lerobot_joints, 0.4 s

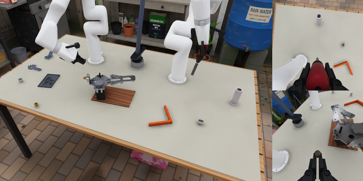R joints 23 -4 -33 136 32 86 -129, 348 -246 181, -42 64 -65, 90 36 -22, 5. L joints 8 -58 -15 139 -26 103 -86, 224 462 343, -9 22 -97, 99 14 -5, 36. Camera 1285 499 881, -72 -28 -64, -37 93 0
{"right_j1.pos": 22.9, "right_j2.pos": -4.3, "right_j3.pos": -32.7, "right_j4.pos": 136.1, "right_j5.pos": 32.0, "right_j6.pos": 85.8, "right_j7.pos": -129.0, "right_grip.pos": 5, "left_j1.pos": 8.3, "left_j2.pos": -58.2, "left_j3.pos": -15.2, "left_j4.pos": 138.9, "left_j5.pos": -25.9, "left_j6.pos": 102.5, "left_j7.pos": -86.0, "left_grip.pos": 41}

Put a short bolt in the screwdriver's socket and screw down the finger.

{"right_j1.pos": 24.4, "right_j2.pos": -2.7, "right_j3.pos": -32.1, "right_j4.pos": 136.2, "right_j5.pos": 41.0, "right_j6.pos": 89.5, "right_j7.pos": -143.9, "right_grip.pos": 0, "left_j1.pos": 16.3, "left_j2.pos": -57.5, "left_j3.pos": -6.2, "left_j4.pos": 137.7, "left_j5.pos": -15.7, "left_j6.pos": 102.4, "left_j7.pos": -86.5, "left_grip.pos": 0}
